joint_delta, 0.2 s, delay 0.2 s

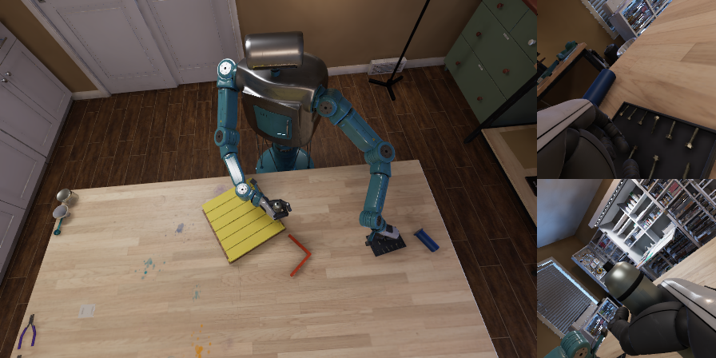R joints 68 -13 -63 42 139 -38 -6, 514 268 200, -55 83 0, 83 55 0, 0, tips 35 63 103, 20 37 69, 6 36 68. L joints 31 65 -25 72 30 -90 107, 404 678 -1, -1 4 -100, 35 -94 -4, 3, tips 18 -34 107, 18 -60 107, 6 -44 74. Torso joints 233. Base. Camera 850 386 1157, -38 -25 -89, -44 90 -6

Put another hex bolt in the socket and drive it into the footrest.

R493496507490505494492500t499501499i501508487m500510489 L510493497489495499492501t500500500i500501500m500500500 B500500500
